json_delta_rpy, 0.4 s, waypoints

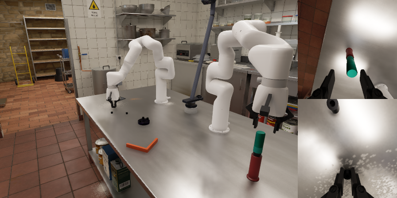R 484 -430 26, -1 1 -100, 79 -61 -1, 15. L 314 731 262, 1 0 -100, 34 -94 0, 56. Camera 1022 1076 584, -48 -82 -31, -86 51 -2

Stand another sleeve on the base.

{"right": {"position": {"x": 0.0, "y": -0.2, "z": 0.1}, "rotation": {"roll": 0.0, "pitch": -0.1, "yaw": 0.0}, "grip": 0.00}, "left": {"position": {"x": -10.1, "y": 6.5, "z": -7.3}, "rotation": {"roll": 0.0, "pitch": 0.3, "yaw": 0.2}}}
